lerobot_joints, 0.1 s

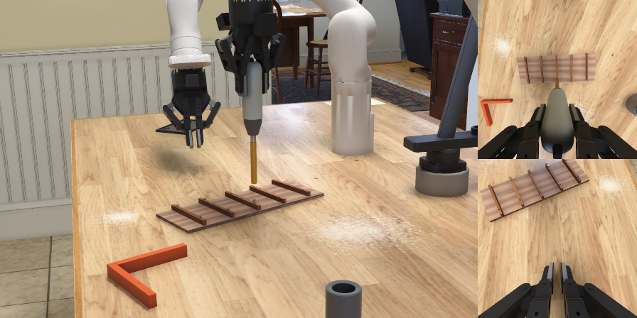R joints -42 43 -43 117 -2 30 95, 444 -263 84, 3 48 -88, 100 -7 -1, 10. L joints 30 24 -20 90 9 67 17, 381 15 243, 0 0 -100, -94 -34 0, 36. Camera 678 1230 450, -21 -94 -27, -97 22 -3
{"right_j1.pos": -41.8, "right_j2.pos": 43.2, "right_j3.pos": -43.0, "right_j4.pos": 116.9, "right_j5.pos": -1.7, "right_j6.pos": 30.4, "right_j7.pos": 94.6, "right_grip.pos": 12, "left_j1.pos": 30.3, "left_j2.pos": 24.0, "left_j3.pos": -20.4, "left_j4.pos": 90.1, "left_j5.pos": 9.0, "left_j6.pos": 67.5, "left_j7.pos": 17.3, "left_grip.pos": 42}

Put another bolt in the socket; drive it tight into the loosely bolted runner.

{"right_j1.pos": -44.3, "right_j2.pos": 39.8, "right_j3.pos": -40.5, "right_j4.pos": 120.3, "right_j5.pos": -3.3, "right_j6.pos": 26.7, "right_j7.pos": 91.1, "right_grip.pos": 12, "left_j1.pos": 30.3, "left_j2.pos": 23.9, "left_j3.pos": -20.5, "left_j4.pos": 90.0, "left_j5.pos": 9.0, "left_j6.pos": 67.7, "left_j7.pos": 17.3, "left_grip.pos": 30}
